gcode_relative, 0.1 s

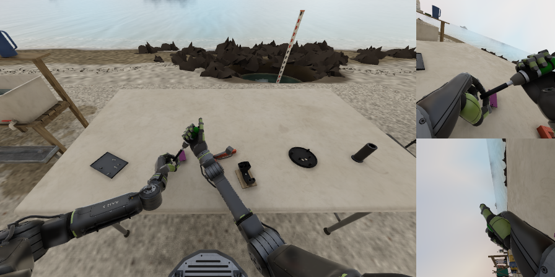R 566 98 202, 19 67 72, 96 3 -27, 0, tips 66 95 79, 22 45 81, 6 36 72, -11 34 69, -29 47 76. L 512 143 40, 64 -57 -52, -72 -68 -15, 0, tips 19 -41 107, 19 -53 107, 7 -45 63, -10 -43 56, -22 -42 51. Base. Head 0 45. Camera 104 2 590, 71 0 -71, 0 -100 0

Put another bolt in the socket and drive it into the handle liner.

T1 G91 G1 X1.1 Y-1.8 Z0.6
